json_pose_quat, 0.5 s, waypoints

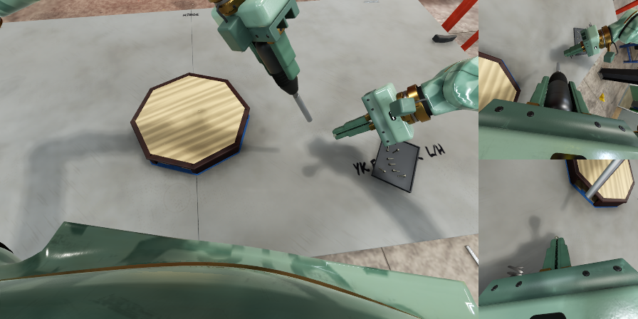R 460 -192 92, -1 62 -79, 68 58 45, 2. L 456 -23 256, 0 -57 -82, -62 -65 45, 36. Base. Camera 172 8 488, 43 6 -90, 14 -99 0
{"right": {"position": [0.460, -0.192, 0.092], "rotation": [0.124, -0.346, -0.879, -0.303], "gripper": 0.002}, "left": {"position": [0.456, -0.023, 0.256], "rotation": [0.284, 0.902, -0.311, 0.096], "gripper": 0.036}, "base": [0.000, 0.000, 0.000]}

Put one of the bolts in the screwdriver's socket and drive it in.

{"right": {"position": [0.460, -0.145, 0.105], "rotation": [0.273, -0.630, -0.669, -0.286], "gripper": 0.000}, "left": {"position": [0.456, -0.023, 0.257], "gripper": 0.014}}
